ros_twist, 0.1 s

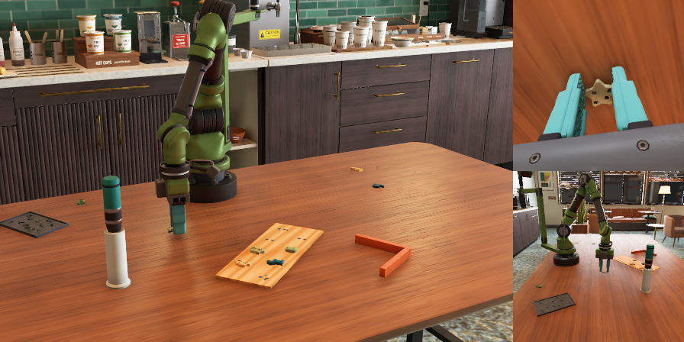R 48 -295 23, 1 1 -100, 53 -85 0, 29. Camera 664 -1599 605, -29 91 -30, 95 31 0

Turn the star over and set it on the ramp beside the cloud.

twist: {linear: {x: 0.123, y: -0.030, z: 0.062}, angular: {x: 0.20, y: -0.15, z: 0.07}}
gripper: {position: 0.026}
